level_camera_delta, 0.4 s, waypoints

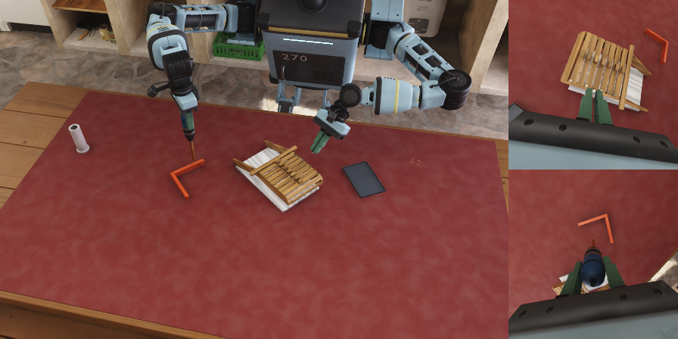R -236 947 1073, 0 100 0, -45 0 89, 36. L 171 1097 1092, -51 79 -35, -68 -12 73, 6. Base. Camera 1241, -2 74 67, 100 3 0

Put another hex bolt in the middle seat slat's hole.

R500499500500500500490 L480531497489510494494
